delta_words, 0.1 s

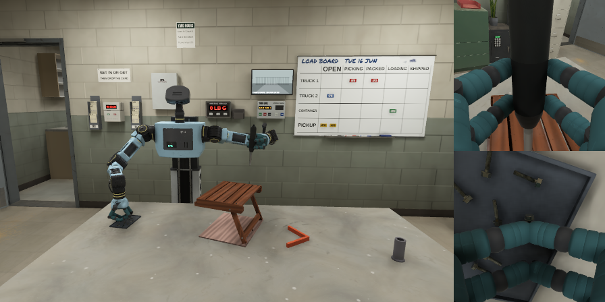R -556 622 1329, 0 100 1, -99 0 -11, 0, tips 19 -4 108, 19 5 108, -19 5 108, -19 -6 109. L 130 203 1341, -56 6 -82, -82 -12 56, 22, tips 18 19 130, 19 -19 130, -19 -19 130, -19 19 130. Base. Camera 625, 0 18 98, 100 0 0

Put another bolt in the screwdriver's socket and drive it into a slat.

R right 0t500504497i500494495m500493495r500507495 L left 66 up 18 near 33 tipaway 10 cw 10 tipleft 6 close 15t500477490i499535479m499537478r499464478 B500500500
